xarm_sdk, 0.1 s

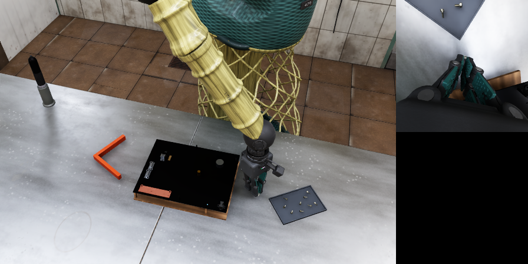R 512 -489 787, 5 1 -100, 1 -100 -1, 7. Base. Camera 959 -1036 1762, -55 41 -73, 60 80 0
arm.set_servo_cartesian([511.8, -488.7, 787.5, -179.4, -2.8, 0.4])
arm.set_gripper_position(50)
base.move(0.0, 0.0, 0.0)

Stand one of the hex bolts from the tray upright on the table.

arm.set_servo_cartesian([511.2, -488.6, 786.0, -179.3, -2.8, 0.9])
arm.set_gripper_position(57)
